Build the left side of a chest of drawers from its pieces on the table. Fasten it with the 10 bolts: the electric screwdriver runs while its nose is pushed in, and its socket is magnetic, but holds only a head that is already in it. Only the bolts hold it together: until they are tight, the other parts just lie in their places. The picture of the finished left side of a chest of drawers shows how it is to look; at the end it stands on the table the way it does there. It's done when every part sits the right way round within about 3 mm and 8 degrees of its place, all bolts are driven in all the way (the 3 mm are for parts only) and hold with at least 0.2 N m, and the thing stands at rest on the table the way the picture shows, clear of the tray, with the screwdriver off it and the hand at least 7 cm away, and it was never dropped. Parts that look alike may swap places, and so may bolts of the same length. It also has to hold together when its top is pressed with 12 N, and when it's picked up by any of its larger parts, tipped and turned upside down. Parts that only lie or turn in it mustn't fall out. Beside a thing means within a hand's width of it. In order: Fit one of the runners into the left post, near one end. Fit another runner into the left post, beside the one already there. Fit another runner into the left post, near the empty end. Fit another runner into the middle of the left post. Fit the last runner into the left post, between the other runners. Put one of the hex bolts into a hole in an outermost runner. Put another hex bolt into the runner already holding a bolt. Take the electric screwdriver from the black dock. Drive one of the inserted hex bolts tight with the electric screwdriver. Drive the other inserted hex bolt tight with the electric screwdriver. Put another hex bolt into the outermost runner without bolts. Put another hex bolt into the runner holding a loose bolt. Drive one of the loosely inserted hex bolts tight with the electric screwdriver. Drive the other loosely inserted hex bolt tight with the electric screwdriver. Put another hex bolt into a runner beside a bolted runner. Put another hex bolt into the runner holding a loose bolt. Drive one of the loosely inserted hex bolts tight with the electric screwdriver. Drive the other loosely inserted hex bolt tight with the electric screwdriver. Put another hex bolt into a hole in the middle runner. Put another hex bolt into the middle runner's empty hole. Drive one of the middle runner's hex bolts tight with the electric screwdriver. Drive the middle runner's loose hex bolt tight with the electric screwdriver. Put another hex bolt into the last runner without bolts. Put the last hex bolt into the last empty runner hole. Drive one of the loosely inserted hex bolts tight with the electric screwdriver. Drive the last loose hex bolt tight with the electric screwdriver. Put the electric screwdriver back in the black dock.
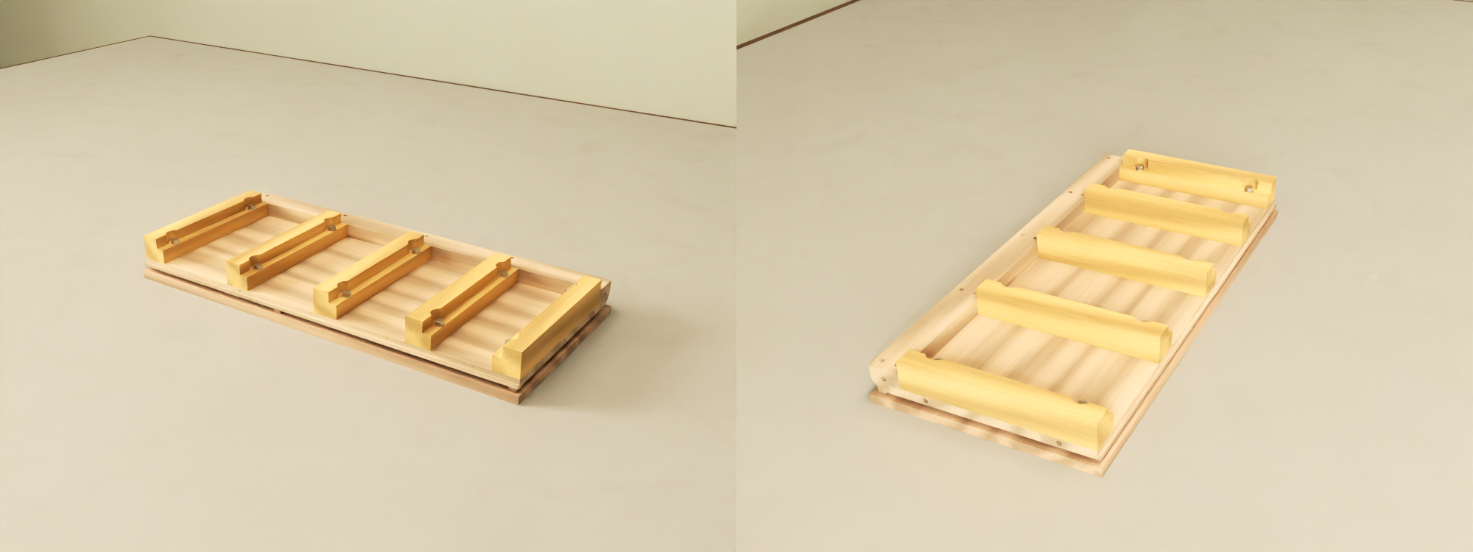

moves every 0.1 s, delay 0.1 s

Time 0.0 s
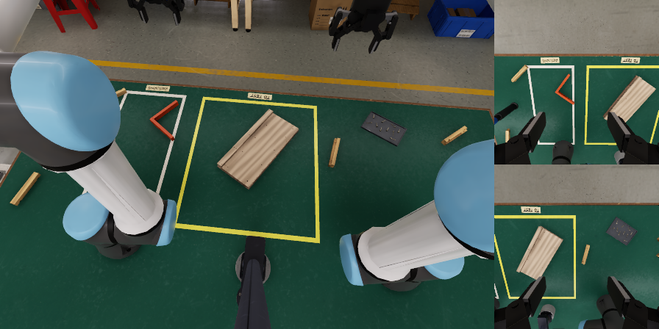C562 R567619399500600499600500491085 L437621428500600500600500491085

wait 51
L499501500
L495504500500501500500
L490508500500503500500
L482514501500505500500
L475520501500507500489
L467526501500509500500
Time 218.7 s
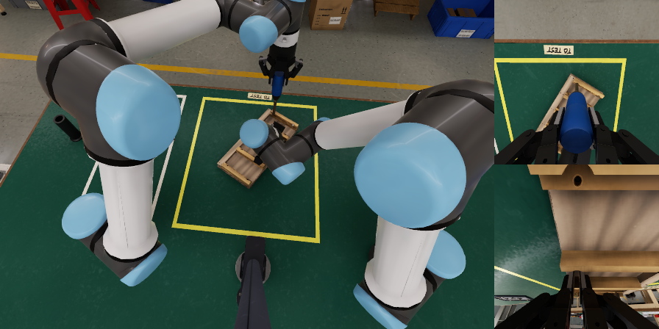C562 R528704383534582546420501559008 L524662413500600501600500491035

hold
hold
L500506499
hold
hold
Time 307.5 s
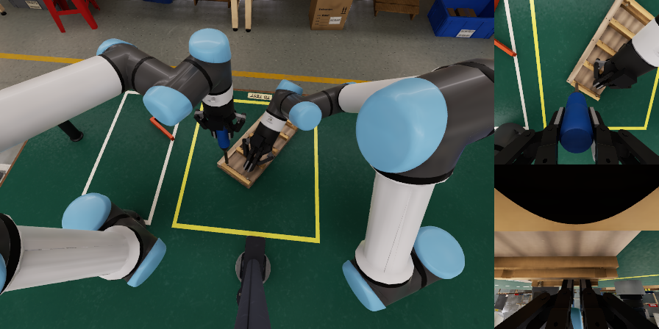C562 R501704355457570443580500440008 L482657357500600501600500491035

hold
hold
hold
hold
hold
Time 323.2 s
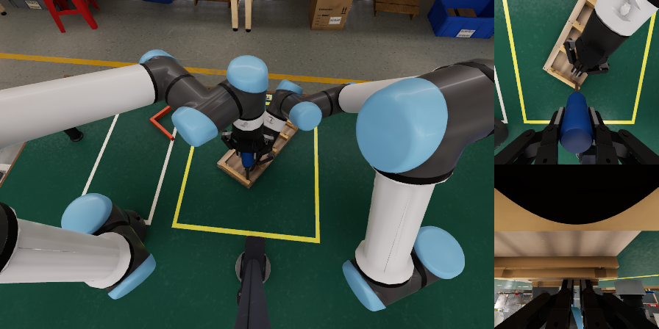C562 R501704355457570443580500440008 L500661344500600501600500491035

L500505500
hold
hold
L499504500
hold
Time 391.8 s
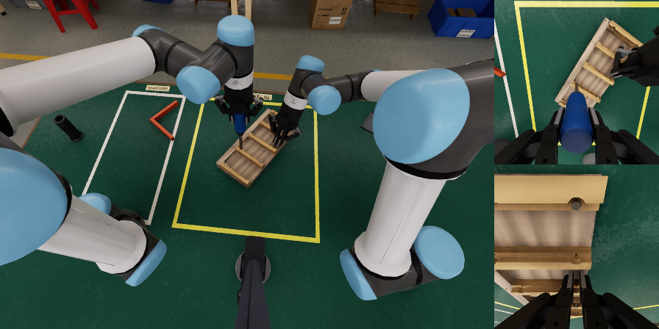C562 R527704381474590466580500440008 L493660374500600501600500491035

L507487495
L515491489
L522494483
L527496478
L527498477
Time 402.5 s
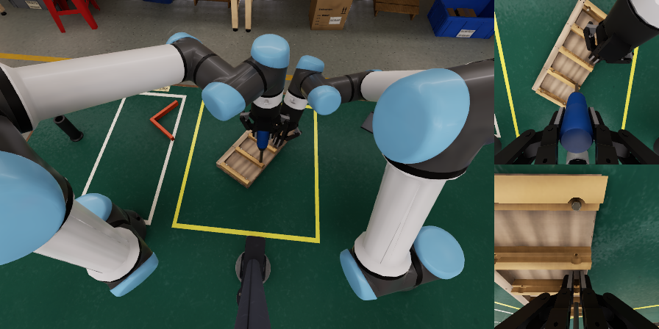C562 R527704381474590466580500440008 L511662361500600501600500491035

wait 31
L499503500
L499501500
L499497500
L500493499
L500488499
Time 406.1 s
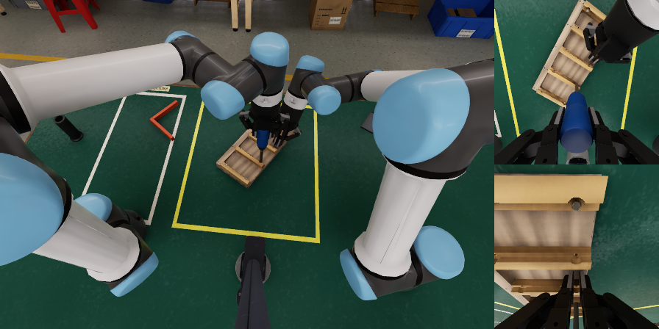C562 R527704381474590466580500440008 L511661361501600501600499491035

R500505499 L498482500
R500503499 L493479503
R500498499 L487479506
R500490499 L479480509
R502483500500501499500 L469481512
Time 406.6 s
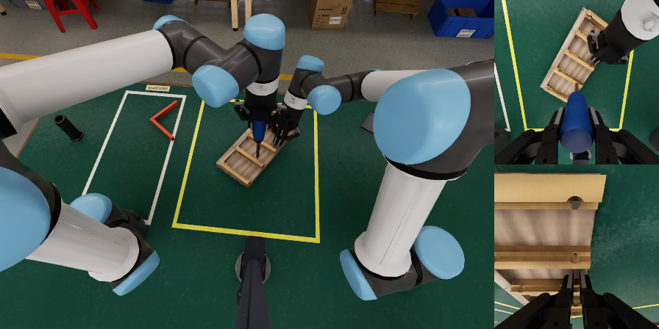C562 R527702381475590466580500440008 L505650363501600501600499491035

R506480501499503498500 L462485514
R511483501499506496500 L458488516
R516489501498509494500 L455489517
R521493502497512492500 L453488518
R526498501497514490500 L453488517
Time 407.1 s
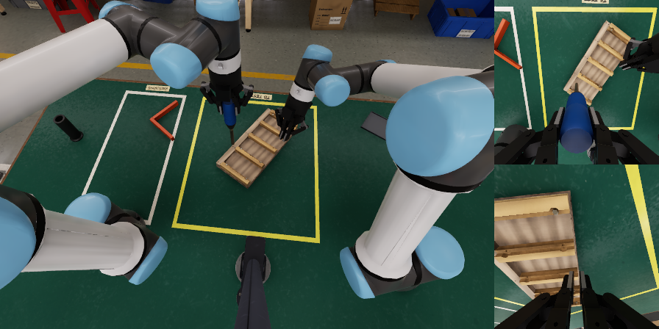C562 R534694381478592466570491430008 L481644371501600500600499491035

R528500501497514489500 L453488516
R528501501497514489500 L455488516
R529500502497515489500 L458489515
R529500502497515489500 L463491514
R528501501497515489500 L470494511
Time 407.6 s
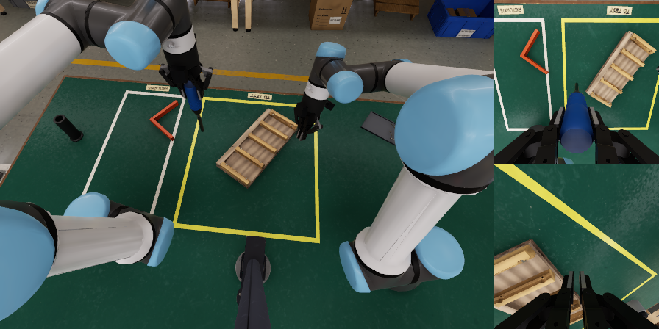C562 R550694382487593467544475414008 L457638379501600500600499491035

R528502501497515489500 L480495508
R529502501497515489500 L488497505
R529501502497515489500
R529500502497515489500 L499499500
R529500502496514490500
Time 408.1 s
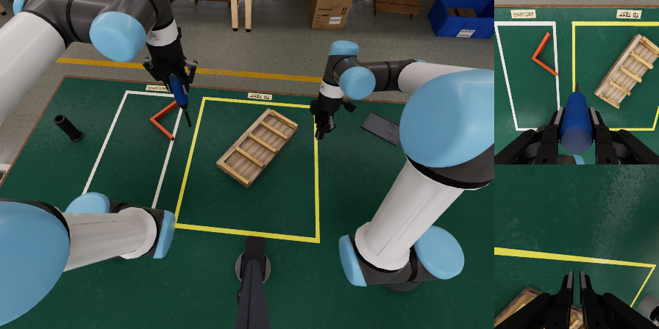C562 R566695384496593464512465407008 L451637381500600500600500491035

R530500502497514490500
R529500501497515489500
R528500501497515489500
R528500502497515489500
R528500502497515489500
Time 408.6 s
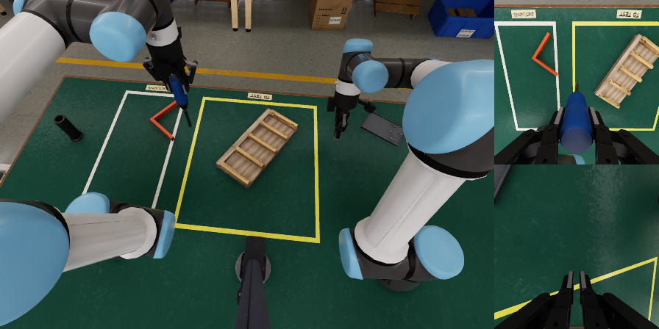C562 R582695385503591459478460411008 L451637381500600501600500491035

R529500502497515489500
R529499503497515489500
R528500502496515489500
R527501502496514489500
R528500502497514489500
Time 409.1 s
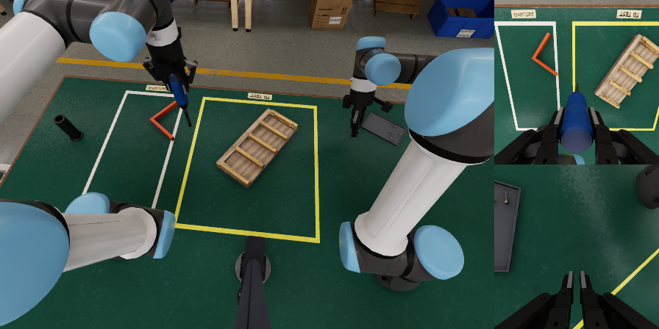C562 R597695386509587452446463424008 L451637381500600501600500491035

R529499502497515489500
R528500501497515489500
R527500501497515490500
R527500501497515490500
R527501502497515489500
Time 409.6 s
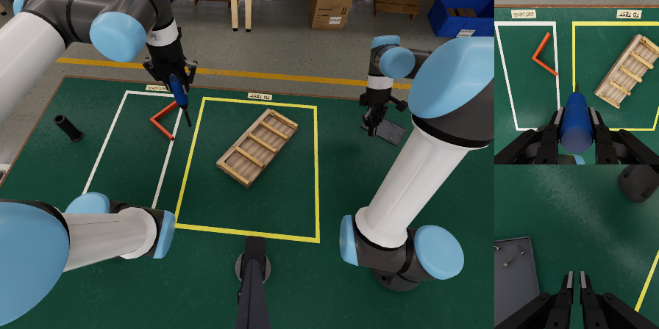C562 R613695387510583444420473446008 L451637381500600501600500491035

R528501502496515489500
R528500501497514489500
R529500501497514489500
R528500501497514490500
R527502501497514491500
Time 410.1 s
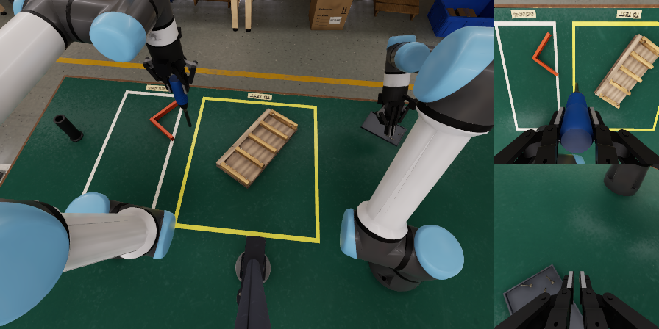C562 R628695388510577437405489472008 L451637381500600501600500491035

R523503501497512491500
R517505501498509493500
R511506500499506496500
R506505500499503498500
R503505500
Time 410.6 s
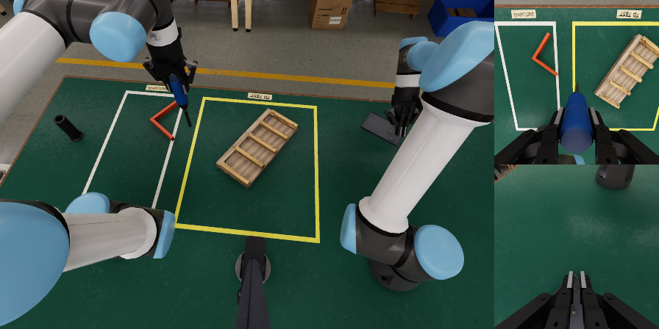C562 R637697388507574433401499488008 L451637381500600501600500491035

R501502500500500499500
R500500500
hold
hold
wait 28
R500501501
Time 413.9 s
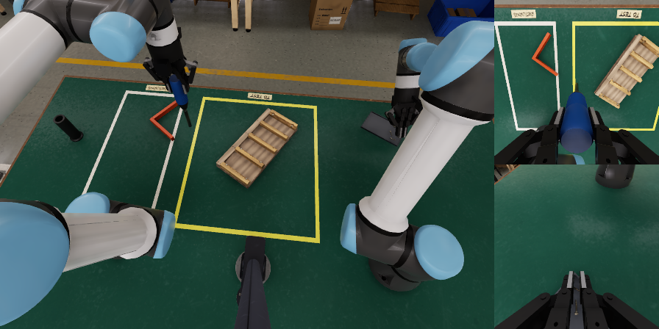C562 R637698388508574433401500488008 L451637381500600500600500491035

R499503504
R499505507500499500500
R499508513
R498511516500499500500
R498512515500499500500
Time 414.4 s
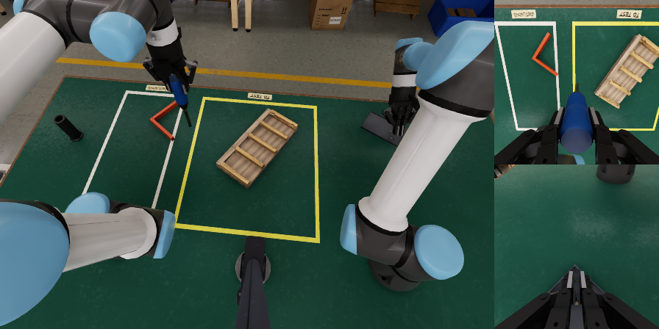C562 R636702394509574433401500487008 L451637381500600501600500491035

R499510511500499500500
R500507506500499500500
R500505502
hold
hold
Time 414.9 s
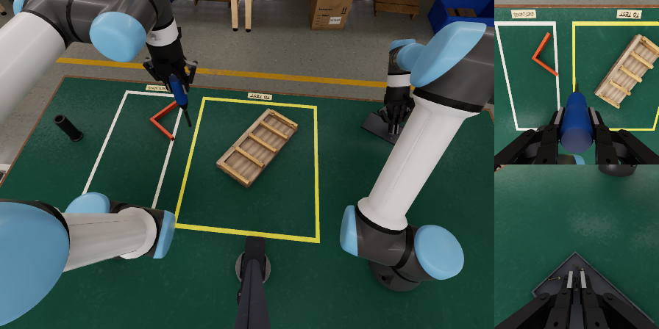C562 R636705397510574433401500485008 L451637381500600500600500491035

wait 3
R500501500
R500502500
R500503500
R500503501
R500503501
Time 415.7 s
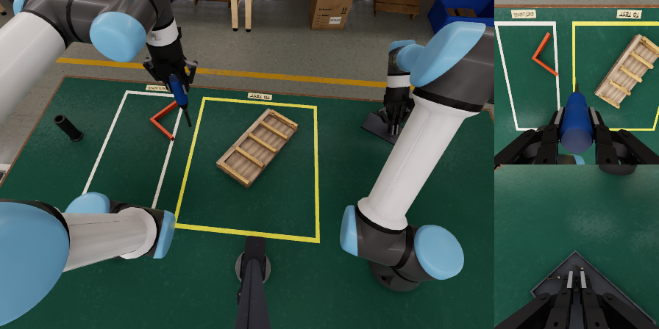C562 R636706397509574433401500485008 L451637381500600501600500491035

R501503500
R501504500
R500500500
hold
hold
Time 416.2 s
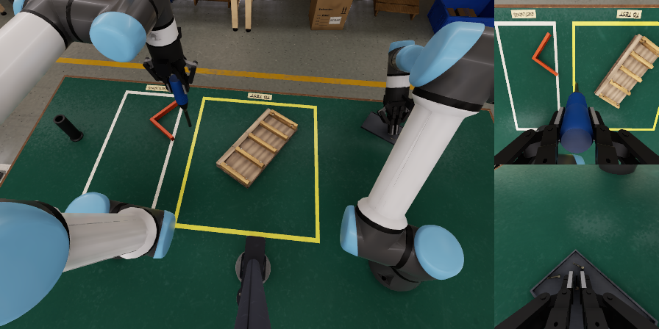C562 R636707397510574433401500485008 L451637381500600500600500491035

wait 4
R501501500
R501502500500500500492
hold
hold
hold
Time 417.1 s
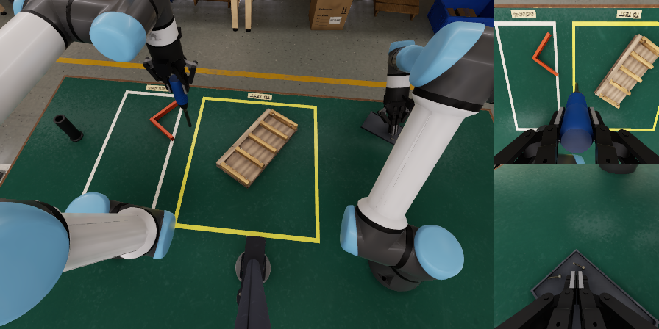C562 R636707397510574433401500485002 L451637381500600501600500491035

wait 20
R499501499
R499499499
R499494499
R499488500
R496485501500499502500
R491485500501497504500
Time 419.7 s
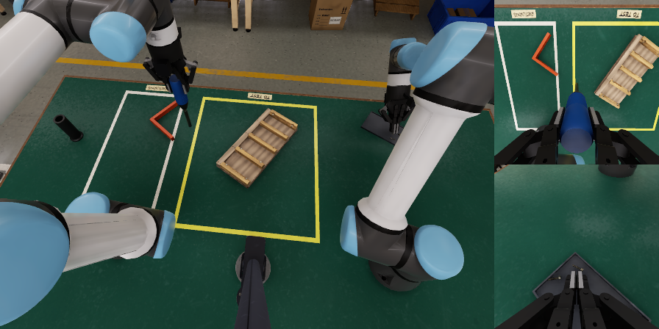C562 R635702397509574433401498485002 L451637381500600500600500491035

R485487500502494505500
R479491499502491508500
R474495499502489510500
R471498499503488512500
R468499500504487513500
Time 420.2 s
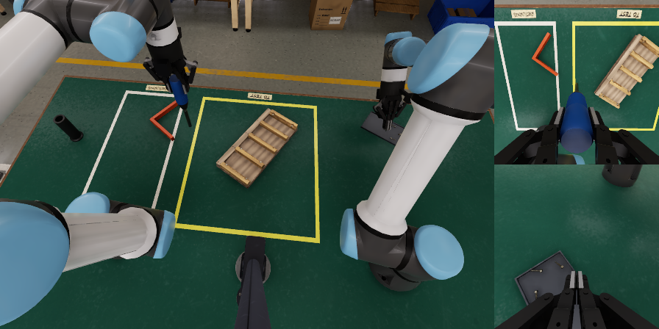C562 R623698397508578438407484467002 L451637381500600500600500491035

R467500500504487513500
R467500500504487513500
R468499500503487513500
R468499500503487513500
R467499501504487513500
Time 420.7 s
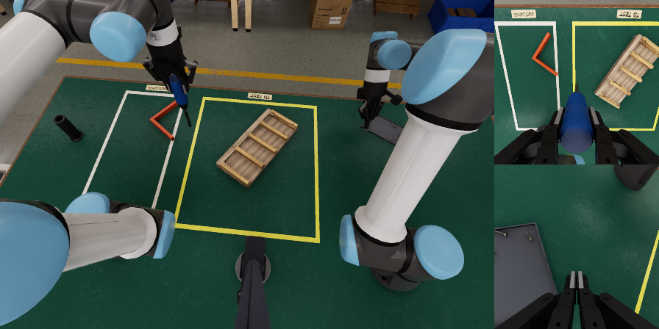C562 R605698396504583444425466444002 L451637381500600500600500491035

R467499500504487513500
R467499499504487513500
R468498499504487513500
R469498499503487513500
R469499499503487513500
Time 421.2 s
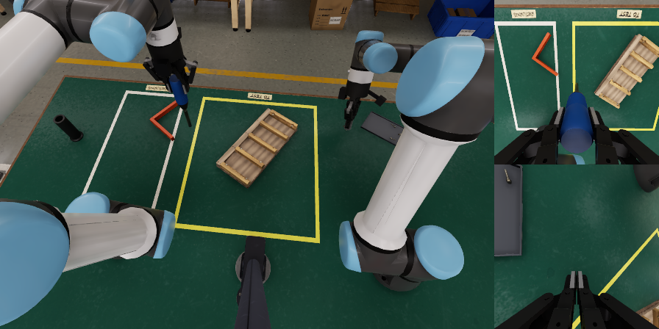C562 R587697396497587450451455425002 L451637381500600500600500491035

R468499500503487513500
R468497500504487513500
R468497500504487513500
R466498499503487513500
R467499499503487513500
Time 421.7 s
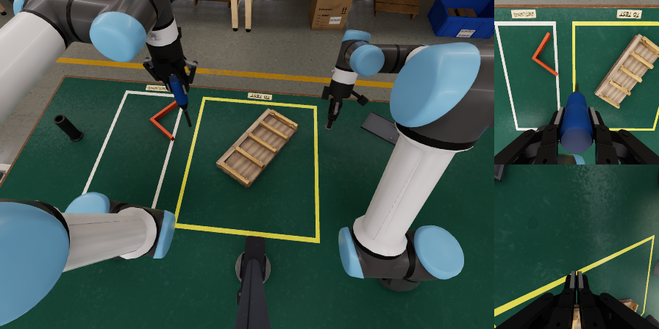C562 R569696395488587453484452414002 L451637381500600500600500491035

R467500498504487513500
R467500499504487513500
R467500500503487513500
R467499500503487513500
R468499499503488513500
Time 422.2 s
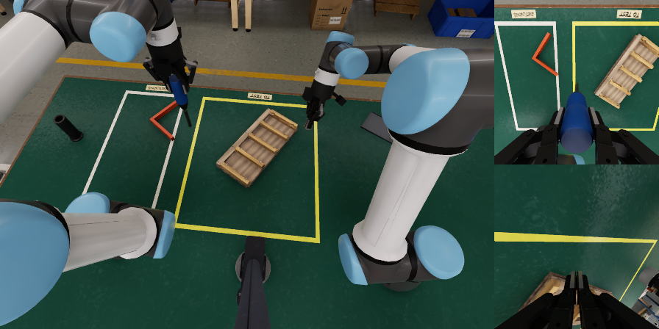C562 R551696394478586454518457411002 L451637381500600500600500491035

R467499500503487513500
R467499500503487513500
R467498499504487513500
R469498500504488513500
R468499500503487513500
